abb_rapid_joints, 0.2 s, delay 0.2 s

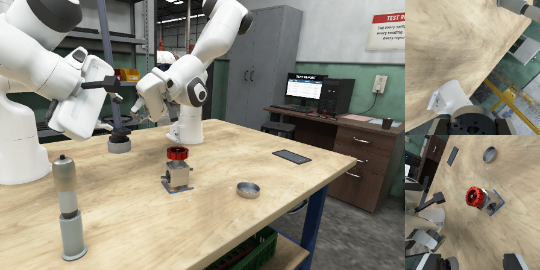R joints 1 -18 6 155 70 62 -68, 430 -185 268, 1 82 -57, 47 -51 -72, 62. L joints -30 28 67 153 -61 -23 -55, 314 -61 230, -1 -79 -61, 56 -51 65, 44. Camera 1004 -402 389, -71 64 -28, 66 75 5
T_ROB_R: MoveAbsJ [1.1,-17.6,5.9,154.9,70.3,61.9,-68.5], vmax, fine, tool0;
T_ROB_R: g_MoveTo 62.2;
T_ROB_L: MoveAbsJ [-30.2,27.7,66.8,152.5,-61.1,-23.1,-54.6], vmax, fine, tool0;
T_ROB_L: g_MoveTo 43.6;

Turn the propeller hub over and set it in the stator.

T_ROB_R: MoveAbsJ [7.6,-7.5,4.1,159.9,97.2,78.2,-103.3], vmax, fine, tool0;
T_ROB_L: MoveAbsJ [-42.2,56.2,70.0,149.1,-65.1,-23.2,-67.3], vmax, fine, tool0;
T_ROB_L: g_MoveTo 33.6;
